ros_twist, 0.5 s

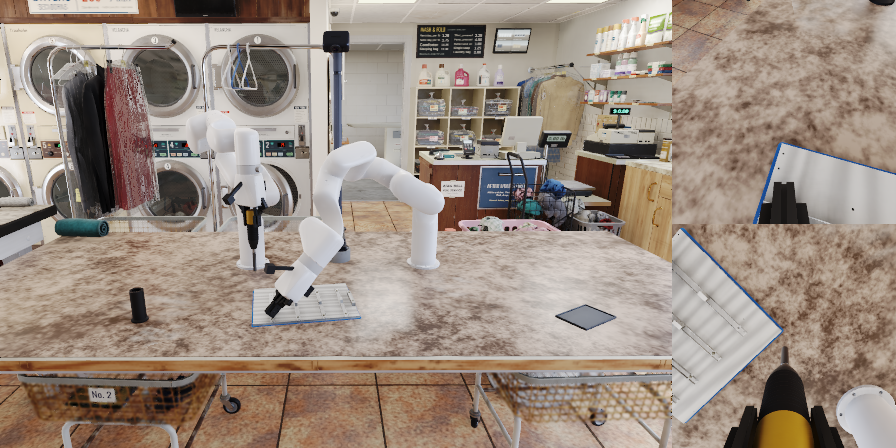R 295 -279 247, 0 2 -100, -57 -82 -1, 35. L 526 -186 43, 31 -64 -71, -90 -43 0, 0. Camera 1715 -6 627, -96 0 -27, 0 100 0

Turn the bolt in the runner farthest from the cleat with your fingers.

right_twist: {linear: {x: 0.000, y: 0.000, z: 0.000}, angular: {x: 0.00, y: 0.00, z: 0.00}}
right_gripper: {position: 0.000}
left_twist: {linear: {x: 0.002, y: 0.001, z: -0.009}, angular: {x: 0.00, y: 0.00, z: 0.00}}
left_gripper: {position: 0.000}
